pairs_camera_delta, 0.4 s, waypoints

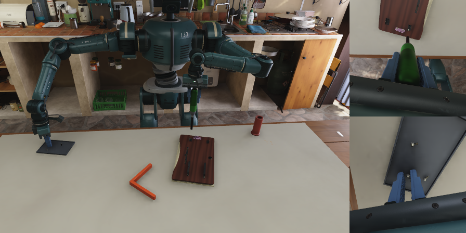R -620 132 1165, -2 84 55, 47 49 -73, 12. L 89 -79 1113, -2 83 55, -99 -8 8, 32. Base. Camera 1543, 2 -83 -55

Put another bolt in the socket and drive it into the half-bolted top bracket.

R: position x=-1 y=-8 z=-7 rotation rx=-0.1 ry=+0.0 rz=+0.0 | L: position x=+0 y=-1 z=+0 grip=-32 | base forward=+0 left=+0 turn_left=+0.0
